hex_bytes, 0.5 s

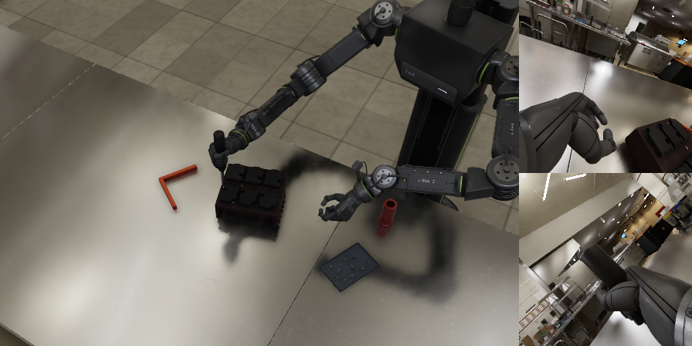R -107 1063 929, 9 -7 -99, -99 -14 -8, 0, tips 30 55 86, 17 30 60, 5 28 60, -7 25 56, -18 24 55. L 167 1187 875, -76 53 37, 31 -21 93, 2, tips 14 -29 90, 15 -50 92, 5 -36 62, -8 -34 55, -18 -33 50. Base. Camera 1326, 0 76 65, 100 0 0

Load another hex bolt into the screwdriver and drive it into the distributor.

75F7D57FB800800800FFF800800800800800800800800800800800800800800800800800800800800800F9B800800800800800800800800800800800800800800800800800800
